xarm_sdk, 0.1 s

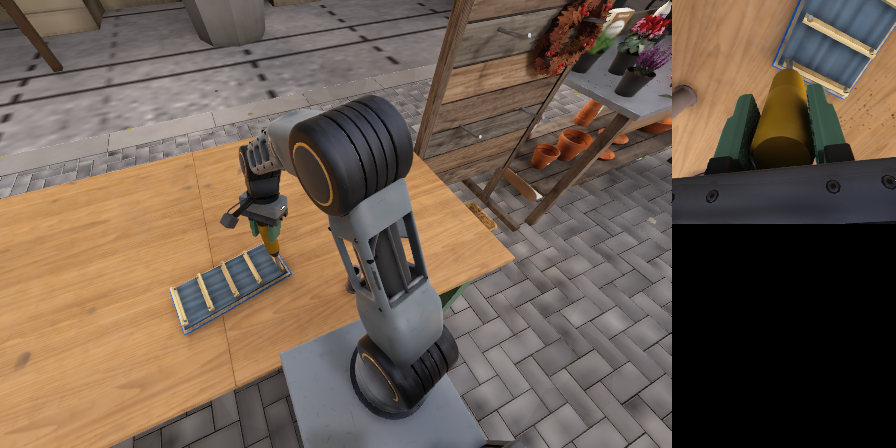R 444 143 220, -19 18 -96, 69 72 -1, 36. Base. Camera 8 138 774, 56 -23 -79, -38 -92 0
arm.set_servo_cartesian([444.1, 143.2, 219.9, -179.6, -15.2, 136.0])
arm.set_gripper_position(324)
base.move(0.0, 0.0, 0.0)

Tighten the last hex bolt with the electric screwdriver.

arm.set_servo_cartesian([444.0, 143.3, 217.3, -179.7, -15.2, 136.1])
arm.set_gripper_position(234)
